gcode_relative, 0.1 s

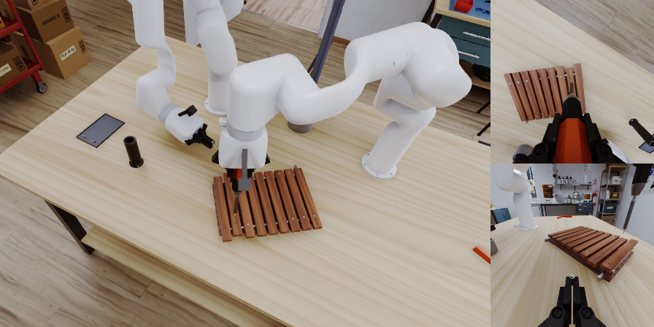R 321 -241 79, 10 97 -22, 99 -10 -1, 2. L 529 -32 284, -2 -2 -100, 47 -88 1, 30. Camera 958 134 887, -59 -21 -78, -42 90 8

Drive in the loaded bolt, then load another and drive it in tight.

T1 G91 G1 X0.0 Y0.0 Z0.0 A0.0 B0.0 C0.0 S0.0
T2 G91 G1 X0.5 Y0.3 Z-6.4 A0.0 B0.0 C0.0 S0.0
